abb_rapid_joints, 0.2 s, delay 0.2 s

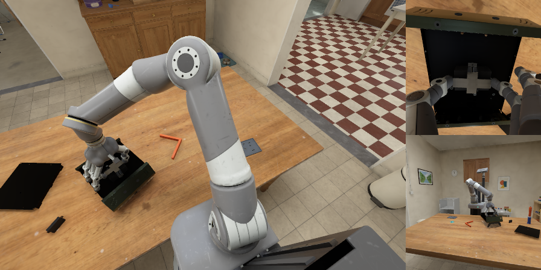R joints 9 42 60 106 -55 64 -67, 477 332 124, -3 8 -100, -44 89 9, 77, tips 0 -54 176, 30 94 176, 0 46 178, -30 94 176. Torso joints 679. Base. Camera 8 125 782, 56 -26 -79, -42 -91 0
MoveAbsJ [8.7,41.5,59.5,105.6,-55.5,63.9,-67.2], vmax, fine, tool0;
g_MoveTo 77.4;
Set_thumb [0.0,-54.5,176.0];
Set_index [30.3,94.4,176.2];
Set_middle [0.0,46.2,178.1];
Set_ring [-30.3,94.5,176.2];
Set_torso [679.2];
Set_base [0.0,0.0,0.0];

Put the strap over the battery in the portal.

MoveAbsJ [5.9,41.1,57.8,105.0,-57.0,65.3,-65.8], vmax, fine, tool0;
g_MoveTo 62.8;
Set_thumb [0.0,-43.0,175.1];
Set_index [30.3,94.9,176.1];
Set_middle [0.0,27.6,175.2];
Set_ring [-30.3,94.9,176.1];
Set_base [0.2,0.0,0.0];
